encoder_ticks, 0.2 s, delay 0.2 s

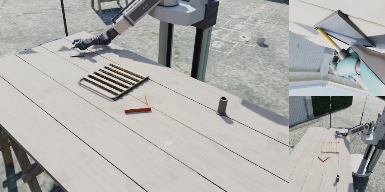R joints 40 49 88 143 -49 49, 597 -351 95, 70 -40 59, 68 16 -71, 0, tips 36 65 102, 19 31 74, 6 29 74, -8 26 69, -20 27 70. Torso joints 691. Base. Camera 1573 1208 853, -61 -56 -56, -68 73 1
2500,2610,88,3680,1493,2610,0,36,65,102,19,31,74,6,29,74,-8,26,69,-20,27,70,691,0,0,2048

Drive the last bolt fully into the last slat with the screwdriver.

2516,2633,79,3558,1538,2684,0,33,68,100,20,30,65,6,30,73,-9,29,53,-17,28,54,691,0,0,2048
